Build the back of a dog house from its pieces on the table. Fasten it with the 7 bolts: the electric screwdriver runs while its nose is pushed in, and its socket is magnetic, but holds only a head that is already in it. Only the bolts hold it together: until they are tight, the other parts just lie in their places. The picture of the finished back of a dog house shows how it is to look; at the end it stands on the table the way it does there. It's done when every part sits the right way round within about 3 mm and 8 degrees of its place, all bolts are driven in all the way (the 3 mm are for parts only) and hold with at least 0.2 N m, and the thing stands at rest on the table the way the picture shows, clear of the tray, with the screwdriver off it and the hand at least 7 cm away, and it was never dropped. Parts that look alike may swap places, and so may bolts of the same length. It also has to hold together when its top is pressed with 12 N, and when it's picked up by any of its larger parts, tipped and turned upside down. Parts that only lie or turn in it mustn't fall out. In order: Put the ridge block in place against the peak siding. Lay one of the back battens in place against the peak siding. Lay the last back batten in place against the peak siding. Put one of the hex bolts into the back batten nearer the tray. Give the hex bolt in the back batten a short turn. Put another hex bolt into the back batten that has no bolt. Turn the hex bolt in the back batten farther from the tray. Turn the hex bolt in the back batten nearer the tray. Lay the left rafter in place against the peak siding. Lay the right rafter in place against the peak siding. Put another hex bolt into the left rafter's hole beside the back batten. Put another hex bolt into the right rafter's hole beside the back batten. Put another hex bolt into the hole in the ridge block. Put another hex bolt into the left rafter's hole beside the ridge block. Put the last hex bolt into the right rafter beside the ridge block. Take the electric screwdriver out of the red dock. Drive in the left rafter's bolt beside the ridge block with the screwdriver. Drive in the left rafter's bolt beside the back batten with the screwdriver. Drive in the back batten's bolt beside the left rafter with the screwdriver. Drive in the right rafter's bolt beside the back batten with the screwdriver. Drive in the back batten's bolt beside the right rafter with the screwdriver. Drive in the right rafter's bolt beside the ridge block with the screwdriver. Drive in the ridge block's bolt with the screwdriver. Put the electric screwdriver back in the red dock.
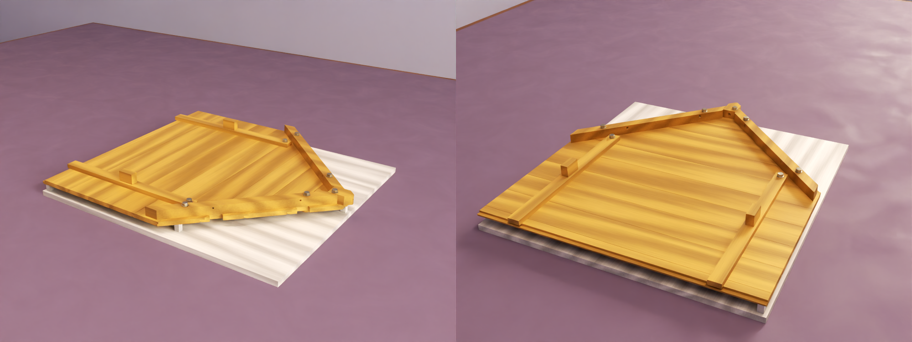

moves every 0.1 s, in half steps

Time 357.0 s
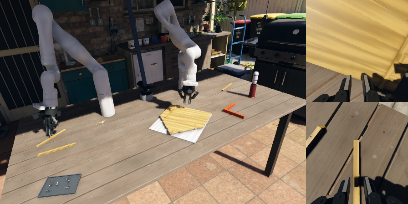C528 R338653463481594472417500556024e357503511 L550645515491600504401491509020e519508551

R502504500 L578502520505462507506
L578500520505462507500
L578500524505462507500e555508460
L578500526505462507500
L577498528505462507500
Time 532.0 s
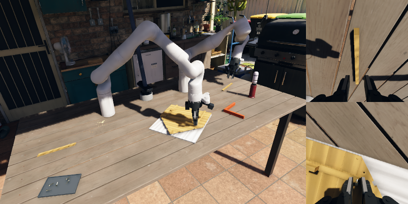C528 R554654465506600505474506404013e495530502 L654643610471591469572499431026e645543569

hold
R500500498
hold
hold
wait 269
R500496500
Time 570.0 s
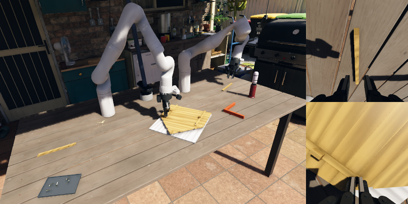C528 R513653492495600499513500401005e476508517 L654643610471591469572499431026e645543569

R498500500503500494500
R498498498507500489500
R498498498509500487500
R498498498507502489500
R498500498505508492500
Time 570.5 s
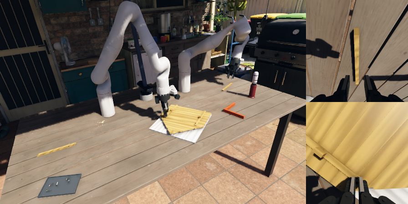C528 R513653491505600505512504401005e472506510 L654643610471591469572499431026e645543569

R500502500502514496500e500498504
R500502498500518500500
R502502498500518500500
R500502498500518500500
R498502498498520500500
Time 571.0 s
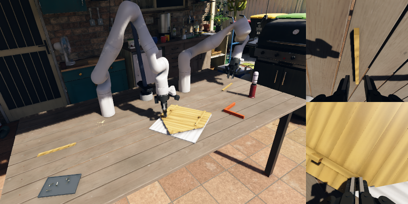C528 R512653491506600505497505400005e472505512 L654643610471591469572499431026e645543569

R498502500498520500500
R498502502500518500500
R498502502500518500500
R500502504500518502500
R502502504500518502500
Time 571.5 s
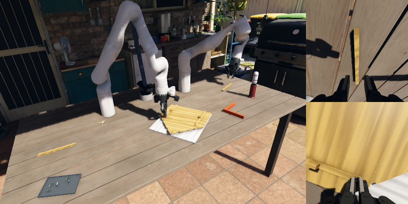C528 R512653491507600503478504403005e472505515 L654643610471591469572499431026e645543569

R502502502500518500500
R502502500500518500500
R502502500500518500500
R502502498500518500500
R500502498500518500500
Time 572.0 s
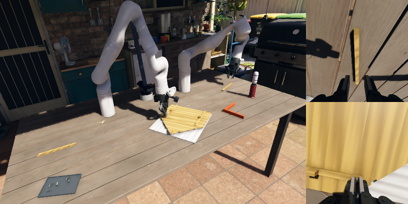C528 R512653491507600502461504408005e473506518 L654643610471591469572499431026e645543569

R500502498500520500500
R500502498500518500500
R500502500500510500500
R500502500500504500507
hold
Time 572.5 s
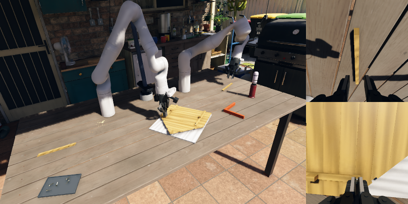C528 R511653491507600501452504412005e473506519 L654643610471591469572499431026e645543569

hold
hold
R500500500
hold
hold
hold
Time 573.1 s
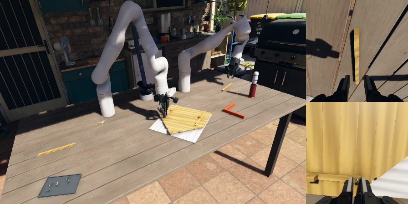C528 R511653490507600501452504412013e473506519 L654643610471591469572499431026e645543569

hold
hold
hold
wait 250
R500494500 L500502500498500502500
R500488500 L500506500495500506500
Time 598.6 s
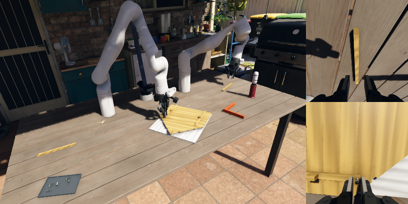C528 R511652491507600501452504412013e473506519 L654643610470590468572499431026e645543569

R500476500 L500512500489500511500
R502468498500498500500 L502518500482500516500
R516466498502494498500 L502528504480498518500
R532474497506490497500 L502534502480498518500
R557472496511486495500 L500534502484500514500e526534557
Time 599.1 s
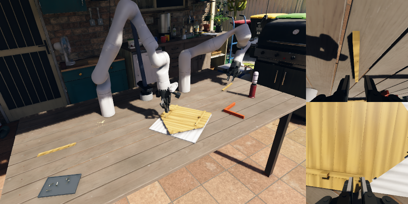C528 R516645490509600505457508410013e469503519 L654650610458579455573500431026e654553582

R579466494513480491516 L500530502491500509500
R593462496517474490500 L502522502
R597462494517474490500 L500516498
R601460493519474490500e537534454 L500510500
R601458493519472490500
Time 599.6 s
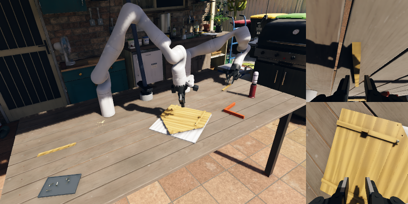C528 R542634489514597522480524405029e475508509 L654655610456576453573500431026e656557587

R597460492517474490500 L500502500
R595462494517476490500
R587466495517476490500
R579472494515478492500
R575474498515482492500
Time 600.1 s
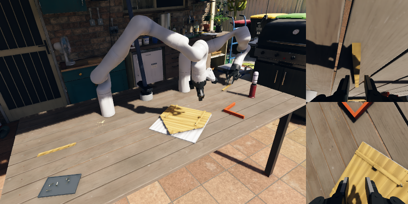C528 R566624488515591538504538407029e486522496 L654655610456577453573500431026e656557587

R566476499513484491500
R559478496511484493500
R544490501509488495500
R528506505506494497500
R517518510
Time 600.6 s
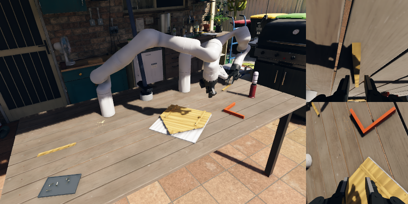C528 R578621489514587546515544412029e495537487 L654655610456577453573500431026e656557587

R511522513
R506522515
R505518513
R503512508
R502506504500498500500
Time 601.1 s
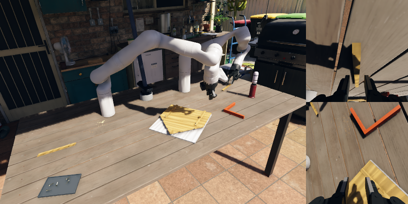C528 R579626492515587547515545412029e496539488 L654655610456577453573500431026e656557587

hold
hold
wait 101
L500504500
L500508500
L500512502
